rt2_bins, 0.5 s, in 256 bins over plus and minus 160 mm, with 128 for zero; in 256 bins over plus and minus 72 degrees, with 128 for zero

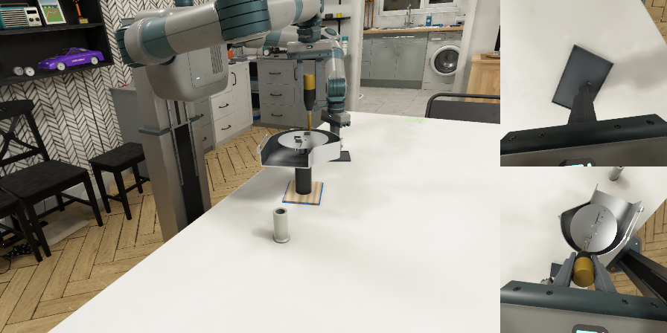R 488 43 307, 0 0 -100, -89 -46 0, 36. L 477 308 22, 0 0 -100, -83 55 0, 0. Base. Camera 925 -927 563, -52 74 -42, 83 55 -8

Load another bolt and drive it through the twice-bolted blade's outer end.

0 128 128 126 128 128 128 203 129 129 134 128 127 143 254 128 128 128
